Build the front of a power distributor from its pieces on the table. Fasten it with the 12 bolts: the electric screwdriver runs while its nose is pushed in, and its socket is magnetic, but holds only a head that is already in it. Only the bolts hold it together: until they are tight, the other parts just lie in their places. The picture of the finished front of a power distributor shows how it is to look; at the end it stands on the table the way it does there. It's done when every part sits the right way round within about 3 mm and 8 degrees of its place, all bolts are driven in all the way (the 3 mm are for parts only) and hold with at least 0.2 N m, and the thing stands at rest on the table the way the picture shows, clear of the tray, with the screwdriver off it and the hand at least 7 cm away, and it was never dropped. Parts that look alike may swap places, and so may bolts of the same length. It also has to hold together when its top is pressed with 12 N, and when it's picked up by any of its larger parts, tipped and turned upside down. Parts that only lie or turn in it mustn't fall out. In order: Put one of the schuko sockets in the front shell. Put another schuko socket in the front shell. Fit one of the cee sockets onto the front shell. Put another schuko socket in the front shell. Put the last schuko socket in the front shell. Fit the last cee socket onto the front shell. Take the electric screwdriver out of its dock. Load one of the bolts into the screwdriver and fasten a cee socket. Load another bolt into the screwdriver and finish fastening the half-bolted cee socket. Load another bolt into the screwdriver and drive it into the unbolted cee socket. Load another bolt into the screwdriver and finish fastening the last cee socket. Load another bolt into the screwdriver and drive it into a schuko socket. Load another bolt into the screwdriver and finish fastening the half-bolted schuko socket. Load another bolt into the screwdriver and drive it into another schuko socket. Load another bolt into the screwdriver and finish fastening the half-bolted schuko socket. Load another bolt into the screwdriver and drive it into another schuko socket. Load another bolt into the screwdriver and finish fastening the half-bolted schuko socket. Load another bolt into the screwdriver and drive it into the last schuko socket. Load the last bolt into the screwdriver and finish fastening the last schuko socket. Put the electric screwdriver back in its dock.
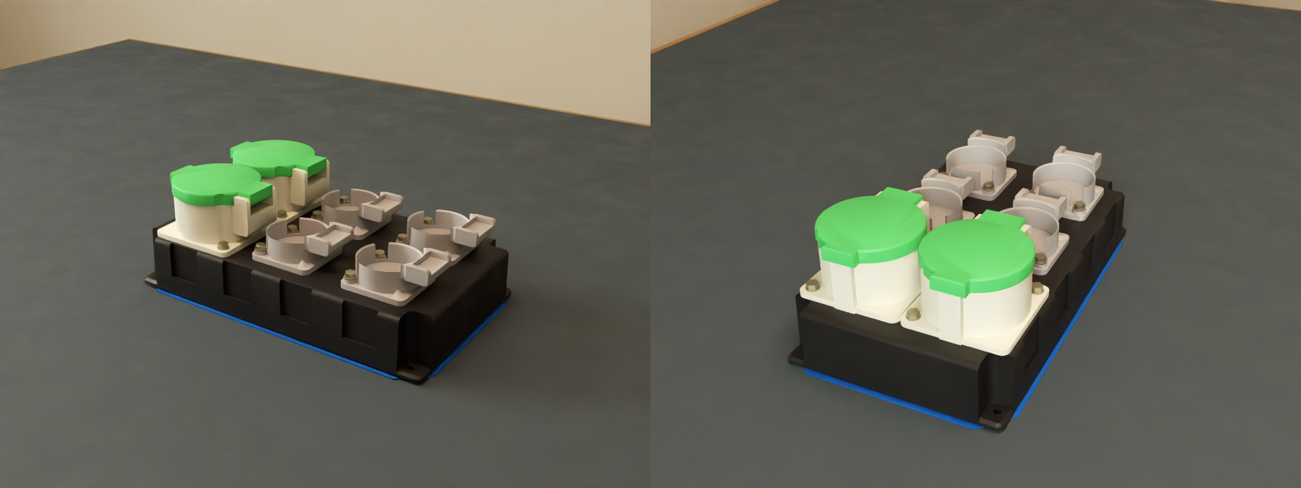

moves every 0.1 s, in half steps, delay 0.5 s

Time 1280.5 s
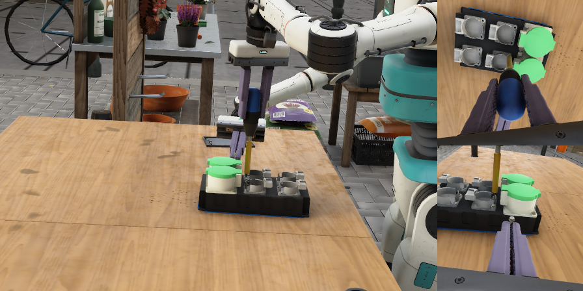C516 R519640689489531406401500512003e592591779 L525604660496599511405500469036e555550583

L500496500
L500486500
L501474502
L499458507
L495450516
L491452536
L485462556
L482480576
L481496588500500500500
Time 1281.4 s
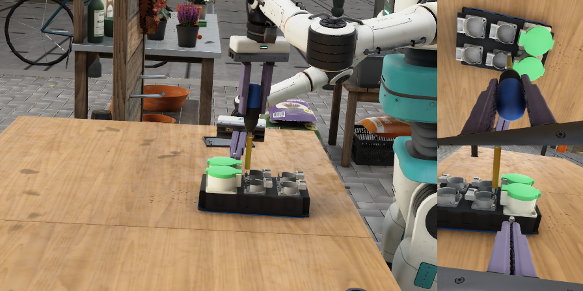C516 R519640689489531406401500512003e592591779 L525600660497599511405500469036e555549584

L479508588
L478514582
L485522563e489500555
L490524543
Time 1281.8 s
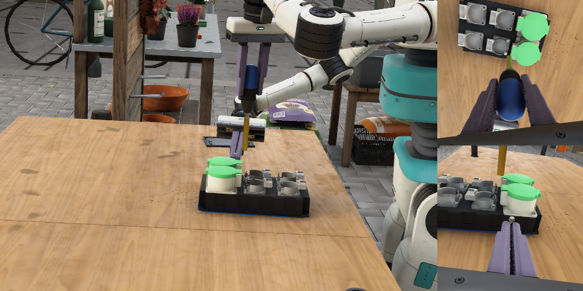C516 R519640689489531406401500512003e592591779 L522591669497599511405500469036e550545592

L495518521
L499512507
hold
hold
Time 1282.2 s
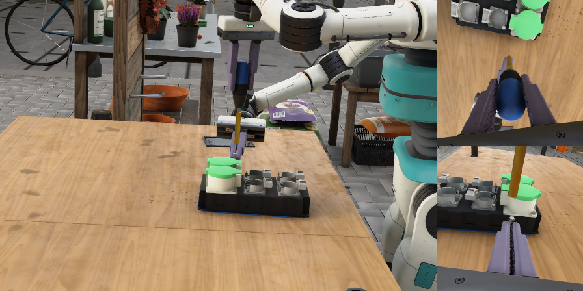C516 R519640689489531406401500512003e592591779 L518594688497599510405501469036e544545610

hold
hold
hold
hold
